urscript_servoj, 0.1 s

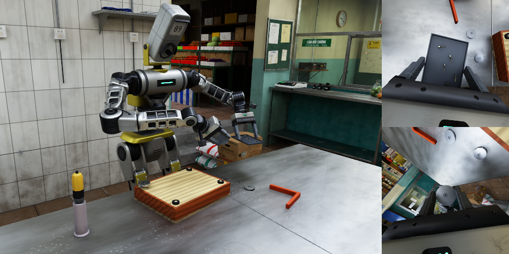R joints 63 39 -71 99 -82 44 92, 482 -1 220, 16 82 -56, -67 -32 -67, 47. L joints 24 61 -30 126 -126 76 28, 433 254 173, 47 -16 -87, -32 -95 0, 96. Torso joints 434. Base. Camera 1261 -964 587, -69 68 -25, 70 71 2
servoj([1.0968, 0.6864, -1.2404, 1.7238, -1.4300, 0.7660, 1.5976]) # right
rq_move(146) # right
servoj([0.4226, 1.0730, -0.5193, 2.2003, -2.2056, 1.3345, 0.4843]) # left
rq_move(33) # left
set_torso([0.434])
set_base([0.000, 0.000, 0.0000])

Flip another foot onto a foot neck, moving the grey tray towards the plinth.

servoj([1.0924, 0.7082, -1.2391, 1.7394, -1.4373, 0.7568, 1.6107]) # right
rq_move(169) # right
servoj([0.4432, 1.0515, -0.5297, 2.1988, -2.2105, 1.3497, 0.4786]) # left
rq_move(57) # left
set_base([0.000, 0.000, -0.0004])
